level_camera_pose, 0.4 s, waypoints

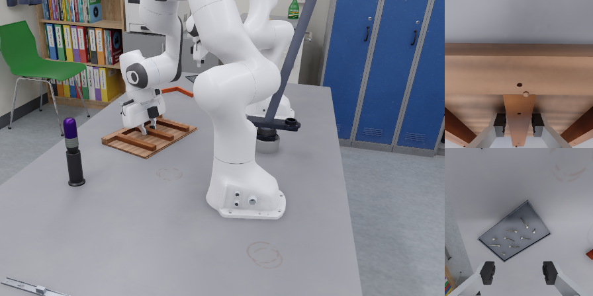R -86 533 2098, 0 100 0, -19 0 -98, 60. L -242 607 1378, 23 97 -13, 49 0 87, 33. Camera 632, 2 44 90, 100 -5 0
R479633774500600500481500402060 L439652594523597487549500587033

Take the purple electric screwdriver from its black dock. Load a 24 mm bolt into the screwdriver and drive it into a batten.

R478633774 L440651594522597487550500586036
